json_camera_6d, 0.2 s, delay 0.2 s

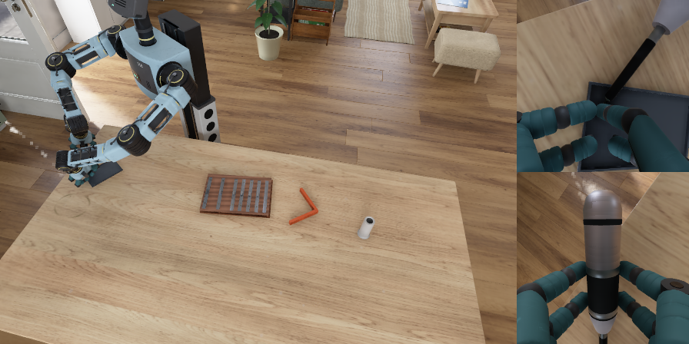R -808 -125 1533, -35 32 88, 89 -18 42, 26, tips 19 -21 130, 19 21 131, -19 21 131, -19 -21 130. L -761 14 1484, -10 26 96, 63 -73 26, 0, tips 1 0 132, 19 -13 105, -19 -13 106, -19 13 106. Base. Camera 1166, -1 -64 -77
{"right": {"position": [-0.808, -0.125, 1.533], "rotation": [-0.293, -0.932, 0.215, 0.888, -0.181, 0.423], "gripper": 0.026, "thumb": [0.019, -0.021, 0.130], "index": [0.019, 0.021, 0.131], "middle": [-0.019, 0.021, 0.131], "ring": [-0.019, -0.021, 0.130]}, "left": {"position": [-0.761, 0.014, 1.484], "rotation": [-0.770, -0.632, 0.090, 0.630, -0.731, 0.260], "gripper": 0.000, "thumb": [0.001, 0.000, 0.132], "index": [0.019, -0.013, 0.105], "middle": [-0.019, -0.013, 0.106], "ring": [-0.019, 0.013, 0.106]}, "base": [0.000, 0.000, 0.000]}

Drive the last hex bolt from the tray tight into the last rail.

{"right": {"position": [-0.808, -0.122, 1.530], "rotation": [-0.291, -0.934, 0.208, 0.888, -0.183, 0.422], "gripper": 0.011, "thumb": [0.019, -0.002, 0.123], "index": [0.019, -0.011, 0.115], "middle": [-0.019, -0.011, 0.116], "ring": [-0.019, 0.010, 0.114]}, "left": {"position": [-0.761, 0.017, 1.488], "rotation": [-0.771, -0.629, 0.095, 0.629, -0.732, 0.263], "gripper": 0.000, "thumb": [0.001, -0.001, 0.132], "index": [0.019, -0.013, 0.105], "middle": [-0.019, -0.013, 0.106], "ring": [-0.019, 0.013, 0.106]}, "base": [0.000, 0.000, 0.000]}
